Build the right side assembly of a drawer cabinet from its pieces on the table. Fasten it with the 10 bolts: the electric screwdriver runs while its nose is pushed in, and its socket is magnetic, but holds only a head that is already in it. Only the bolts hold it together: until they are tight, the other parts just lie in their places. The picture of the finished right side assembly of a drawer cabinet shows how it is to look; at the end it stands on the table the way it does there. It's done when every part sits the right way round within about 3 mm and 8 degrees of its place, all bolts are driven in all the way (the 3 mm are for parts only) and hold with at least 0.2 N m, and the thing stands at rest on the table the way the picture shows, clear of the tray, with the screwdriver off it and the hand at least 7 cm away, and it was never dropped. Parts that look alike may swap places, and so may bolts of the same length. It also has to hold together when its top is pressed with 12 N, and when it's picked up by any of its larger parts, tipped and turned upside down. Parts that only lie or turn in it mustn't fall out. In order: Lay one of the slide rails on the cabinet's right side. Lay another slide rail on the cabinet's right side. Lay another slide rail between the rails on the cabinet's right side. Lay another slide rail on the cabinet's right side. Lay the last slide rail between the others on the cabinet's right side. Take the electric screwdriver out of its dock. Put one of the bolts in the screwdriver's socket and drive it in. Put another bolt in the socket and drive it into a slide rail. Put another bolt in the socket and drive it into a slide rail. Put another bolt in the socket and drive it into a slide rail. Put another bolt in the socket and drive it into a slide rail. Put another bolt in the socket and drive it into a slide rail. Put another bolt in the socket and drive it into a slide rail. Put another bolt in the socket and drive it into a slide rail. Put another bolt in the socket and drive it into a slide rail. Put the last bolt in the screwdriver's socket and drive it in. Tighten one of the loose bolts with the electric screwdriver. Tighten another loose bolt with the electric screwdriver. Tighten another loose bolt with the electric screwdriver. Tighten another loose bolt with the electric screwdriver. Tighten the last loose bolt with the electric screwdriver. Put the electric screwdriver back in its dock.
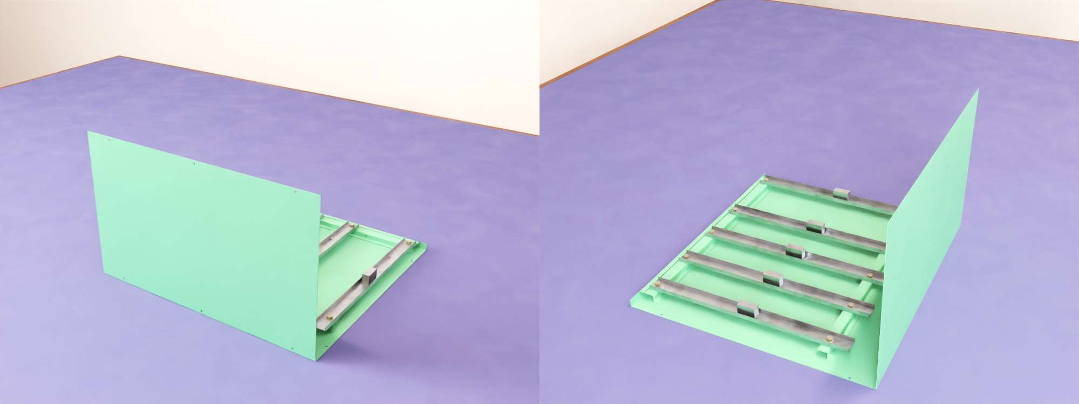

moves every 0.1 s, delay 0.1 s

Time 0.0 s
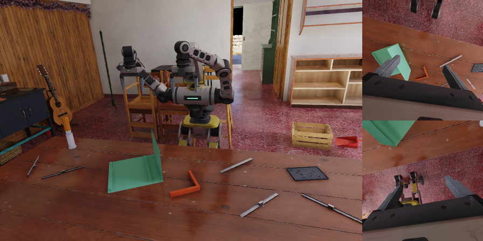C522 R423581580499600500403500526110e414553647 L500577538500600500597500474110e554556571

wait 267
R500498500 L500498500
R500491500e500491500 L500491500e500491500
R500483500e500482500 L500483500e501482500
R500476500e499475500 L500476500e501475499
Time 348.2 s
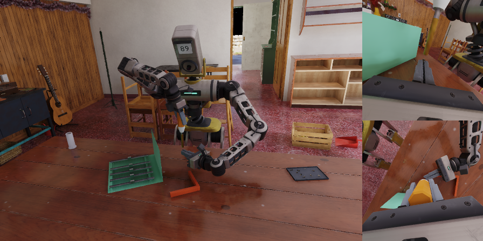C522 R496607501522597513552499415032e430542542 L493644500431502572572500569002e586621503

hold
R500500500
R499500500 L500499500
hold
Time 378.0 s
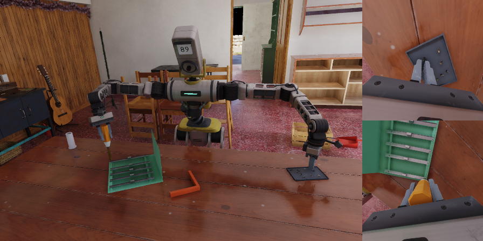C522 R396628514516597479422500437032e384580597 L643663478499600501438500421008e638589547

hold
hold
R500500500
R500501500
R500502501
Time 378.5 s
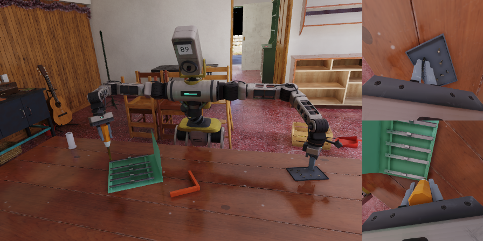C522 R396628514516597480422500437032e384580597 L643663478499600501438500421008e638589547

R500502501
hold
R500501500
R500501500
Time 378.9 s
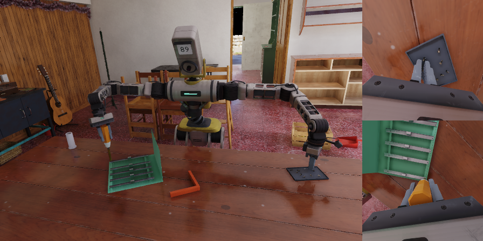C522 R396629514516597480422500437032e384581597 L643663478499600501438500421008e638589547

R500501501
R500501501
hold
R500501500
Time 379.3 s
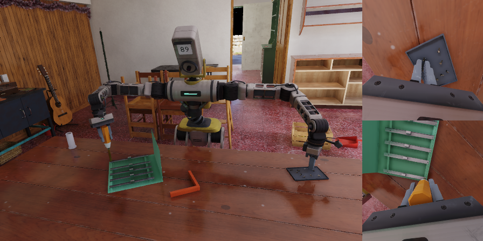C522 R396630514516597480422500437032e384581597 L643663478499600501438500421008e638589547

R500501500
hold
R500500500
R500501500
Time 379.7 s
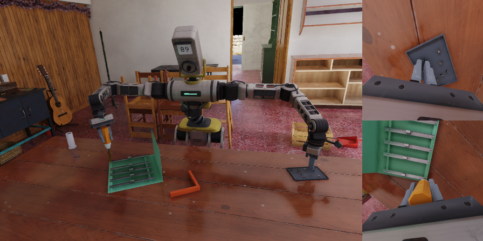C522 R396631514516597480422500437032e384581597 L643663478499600501438500421008e638589547

R500501501
R500501501
hold
hold
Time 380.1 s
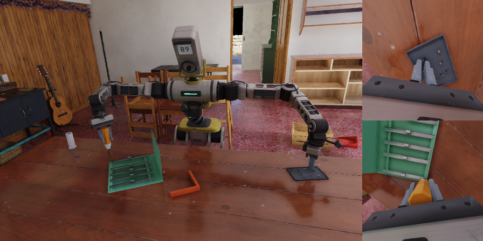C522 R396631514516596479422500437032e384581598 L643663478499600501438500421008e638589547

R500499500500500500500
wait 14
R501500500
R502500500
hold
hold
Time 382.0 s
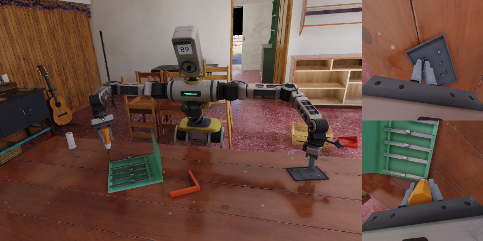C522 R396631514516597479422499437032e384581598 L643663478499600501438500421008e638589547

hold
hold
hold
Re500505500
Le500500500
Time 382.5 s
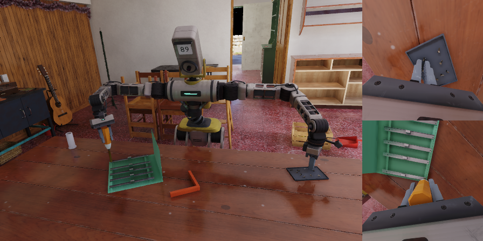C522 R397631514516597479422499437032e384581598 L643663478499600501438500421008e638589547

Re500503500
Le500497499
Re500503500
Le500497499
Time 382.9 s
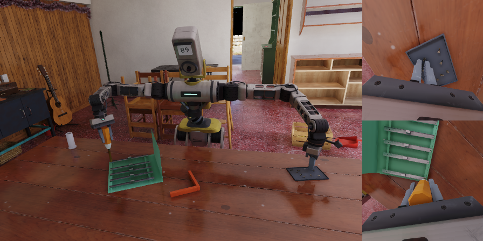C522 R397631514516597479422499437032e384582597 L643663478499600501438500421008e638589547

Re500502500
Le500497499
Re500503500
hold
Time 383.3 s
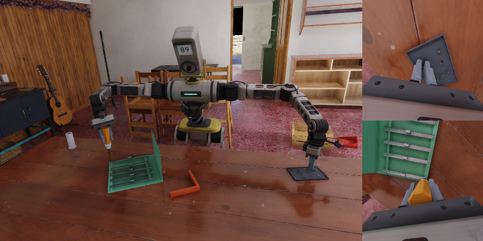C522 R397631514516597479422499437032e384582597 L643663478499600500438500421008e638589547

R500500501
hold
R499500501
hold
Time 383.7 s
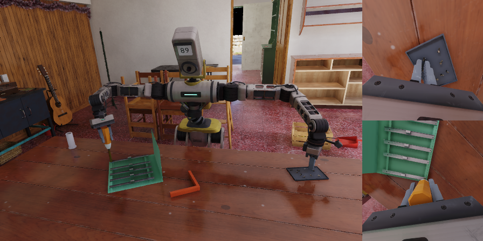C522 R397631514516596479422499437032e384583598 L643663478499600500438500421008e638590547

R500500501
hold
hold
hold
Re500505499
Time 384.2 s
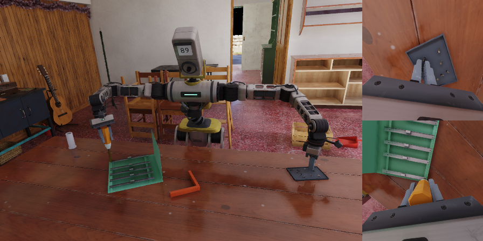C522 R396631514516596478422499437032e384583598 L643663478499600501438500421008e638590547

hold
hold
hold
hold
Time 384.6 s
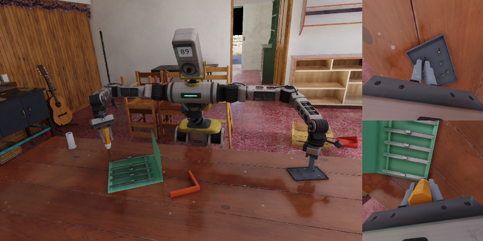C522 R396631514516596478422499437032e384584598 L643663478499600501438500421008e638591548

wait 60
R500501500
R500502500
R500504499
R500506500
R500506500
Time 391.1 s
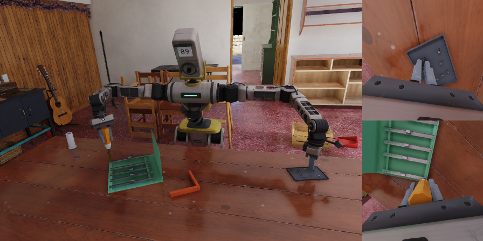C522 R396632514516596479422499437032e384584598 L643663478499600501438500421008e638591548

R500506500
hold
hold
hold
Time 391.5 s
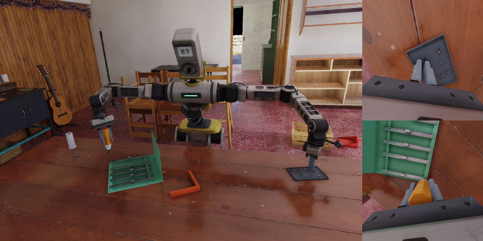C522 R396632514516596479422499437032e384584598 L643663478499600500438500421008e638591548

hold
hold
hold
hold
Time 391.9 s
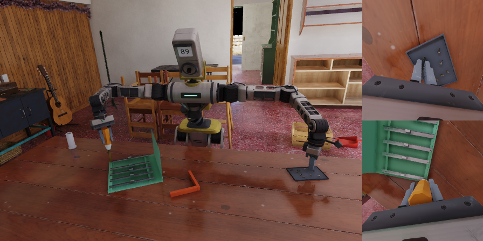C522 R396633514516596479422499437032e384584598 L643663478499600501438500421008e638591548

R499505500
hold
hold
R500504500
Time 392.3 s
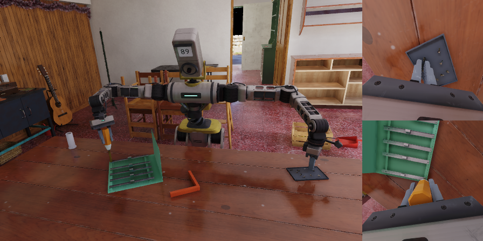C522 R396633514516596479422499437032e384584597 L643663478499600501438500421008e638591548

R500500500
R500498500
R500499500
hold
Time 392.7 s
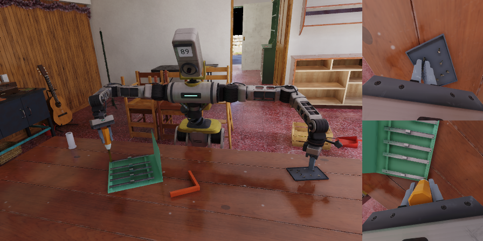C522 R396632514516596479422499437032e384584597 L643663478499600501438500421008e638591548

hold
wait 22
L500501500
L500503500
L500504500
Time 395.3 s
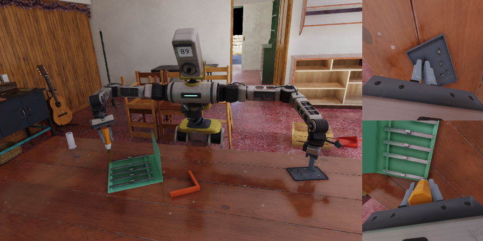C522 R396632514516596479422499437032e384584598 L643663478499600500438500421008e638591547

L499504500
L499503500
L500503500
L500504500
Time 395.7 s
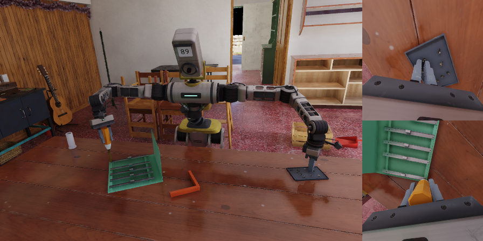C522 R396632514516596479422499437032e384584598 L643665478499600500438500421008e638591547

L500504500
L499504500
R500499500 L500500500
hold
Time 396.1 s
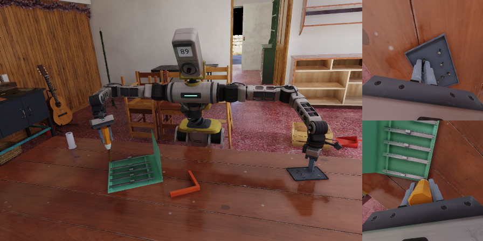C522 R396632514516596479422499437032e384584598 L643665478500600500438500421008e638591547

hold
hold
hold
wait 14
R499499500500500499500 L500501500500500500492
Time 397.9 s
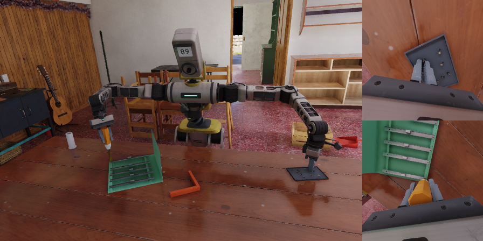C522 R396632514516596479422499437032e384584598 L643665478499600501438500421008e638591547

R495500500500500496500
R490501500501500491500
R486501499501500487500
R483503499502500484500
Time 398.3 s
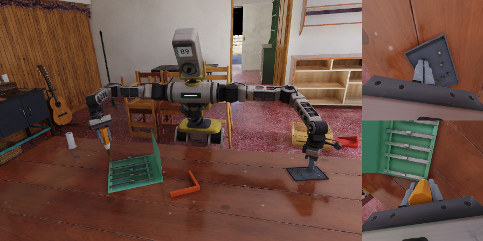C522 R393632514526594479423507437032e384584597 L643665478499600500438500421002e638591547

R482503499502500483500
R482504499502500483500
R483505499502500484500
R486505499501500487500
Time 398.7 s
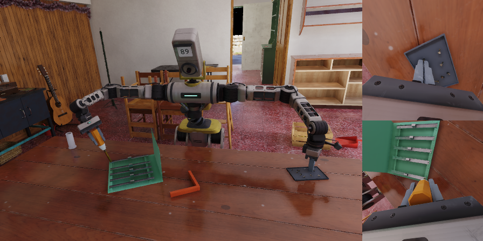C522 R386633513546586481426526437032e384585592 L643665478500600500438500421002e638591547

R489503500501500491500
R492500500501500495500
R495495500
R503492500500500501500
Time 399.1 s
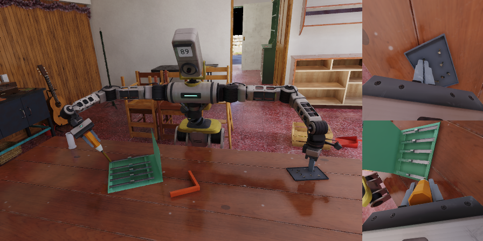C522 R381634513559578482431537438032e384585586 L643665478500600500438500421002e638591547

R514492499499500504500
R517494499499500505500
R510496499
hold
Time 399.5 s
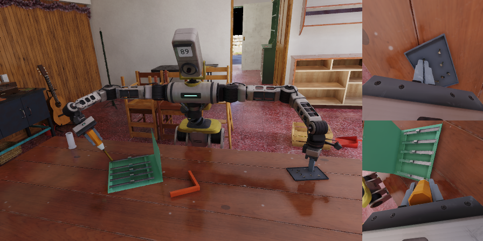C522 R385632513556581481430534437032e384585589 L643665478499600500438500421002e638591547

hold
hold
hold
hold
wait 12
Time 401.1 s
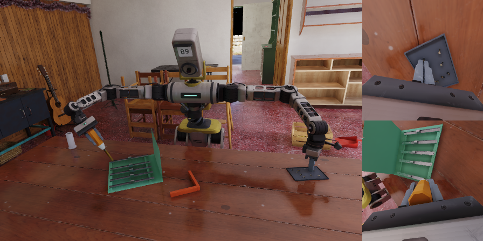C522 R386632513555581481430534437032e384585589 L643665478500600500438500421002e638591547

hold
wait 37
L500499500
L500495500
L497489500500501500500
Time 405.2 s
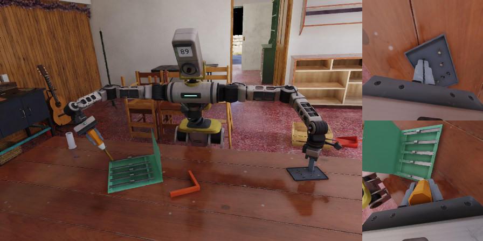C522 R386632513555581481430534437032e384585589 L643665478499600501438500421002e638591547

L487485501500505500500
R500498500 L474485503500511500500
R500493501 L463488505500521500500
R503488504500499500500 L456491505500529500500
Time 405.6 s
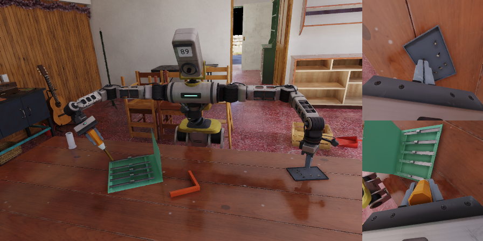C522 R386631513555581481430534437032e384584589 L635659479500600500429500429002e638591550

R512485513500496501500 L454493505500533501500
R521484522500493502500 L454495505500534501500
R528485530500489503500 L454496506500535500500
R533486533499486503500 L453497506500535500500
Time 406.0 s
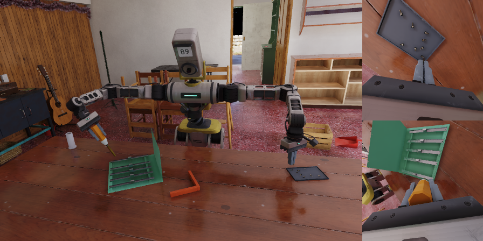C522 R392625520554583485434532432032e384585598 L615656481500600500404500472002e638591548

R536487532499485504500 L454497506501535501500
R538487530499485504500 L455497506501535501500
R539488527499485503500 L455498506500535500500
R541490524499485503500 L454498505500535500500
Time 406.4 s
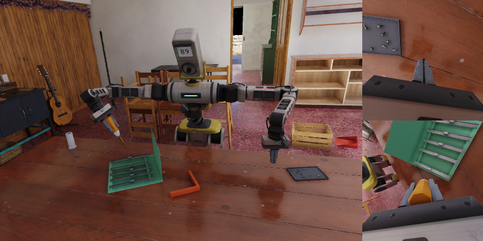C522 R408620533551586495448526419032e385588606 L595655484500600501403500524002e636591541

R543490520498485503500 L454498504500535501500
R544489518498485503500 L455499505500534501500e487500472
R546489514498485503500 L454499506500534500500
R547489510498485503500 L453499505500535500500
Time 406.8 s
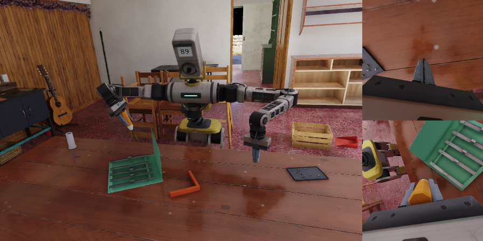C522 R424616540547588502463522410032e385588607 L578654486500600501424500565002e632592533

R548490505498485503500 L453500505501535500500e478501467
R547489500497485503500 L453499505500535501500
R547491495497485502500 L453499505499535503500
R547492490497485502500e509473454 L453499505500534506500e477502474
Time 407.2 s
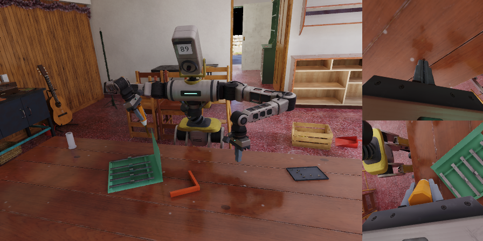C522 R447612543540591509486516402032e384577593 L555654488500600500473500596002e620593515

R546492485497485502500 L450498505500534514500
R544491481497486502500 L448497507502535523500
R543492477496486502500 L447497509507535530500
R541494473496486502500e529475450 L447496510512534533500
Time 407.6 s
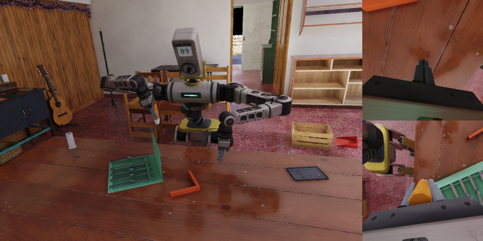C522 R466609536534593513507511401032e392565571 L533653491477597508526498597002e614596510

R539494469496486501500 L448495511516532532500
R537495466496486501500 L450494511519528531500
R534496463496486501500 L451493511522520530500
R532496462496486501500 L455493510523512528500
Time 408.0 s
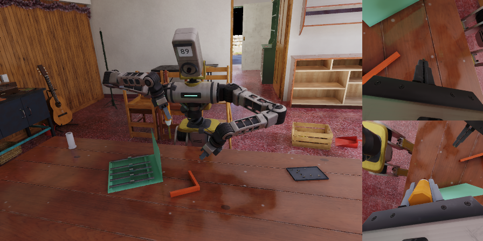C522 R482607523528595514527506404032e407558551 L511651496449572547566498575002e601608503

R529497461495486500500 L462493508523506525500
R525499462495486500500 L470493506521501522500
R520501467496488500500 L480495504515499516500e484520502
R515501474497492500500 L489497503509500509500
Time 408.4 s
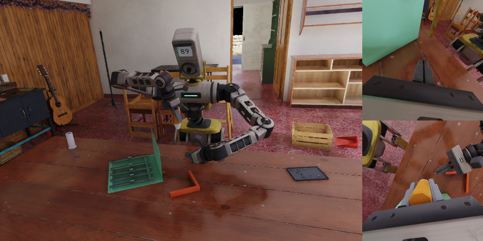C522 R492606509524596514544502410032e418558541 L497648499435535568572499569002e592619503

R508503485498496500500 L495498501504500504500
R503505493499498500500 L498499500
hold
hold
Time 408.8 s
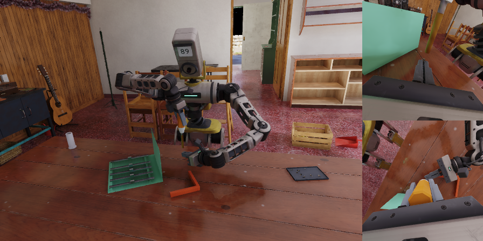C522 R496608502523597513552500414032e424559536 L494647500433523570572500569002e589622503

hold
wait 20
R500500500
R500501500
R500502500
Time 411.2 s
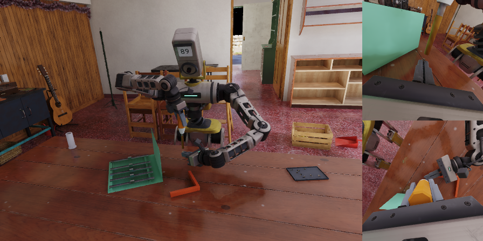C522 R496608501523597513552499414032e424559536 L494647500433524570572500569002e589622503

hold
R500501500
R500501500
R500501500
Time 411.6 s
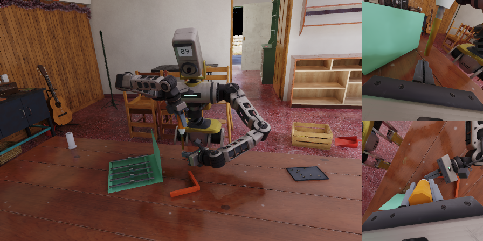C522 R496609501523597513552499414032e424560536 L494647500433524570572500569002e589622503

R499501500
R499501500
hold
R500501500
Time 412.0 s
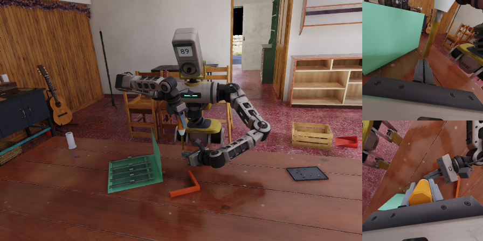C522 R496610501523597513552500414032e424560535 L494647500433524570572500569002e589622503

hold
R500501499
R500501499
R500501500
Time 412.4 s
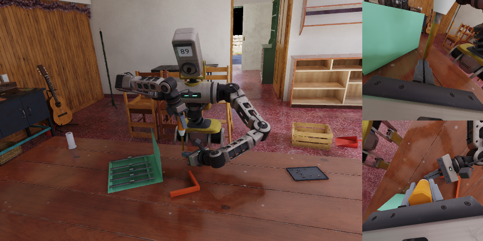C522 R496611501523597513552500414032e424561535 L494647500433524570572500569002e589622503

R500501500
hold
R500501500
R500501500
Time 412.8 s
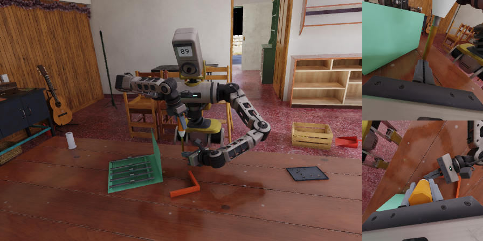C522 R496612501523597513552500414032e424561535 L494647500433524570572500569002e589622503

R499501500
hold
R500501500
R500502500
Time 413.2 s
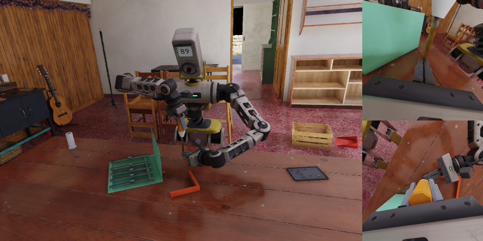C522 R496612501523596513552499414032e424561535 L494647500433524570572500569002e589622503

hold
R500499500 L500499500500500500500
hold
hold
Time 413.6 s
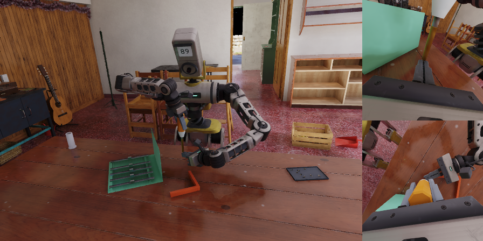C522 R496612501523596513552500414032e424561535 L494647500433525570572500569002e589622503

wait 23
R499500501
hold
hold
hold
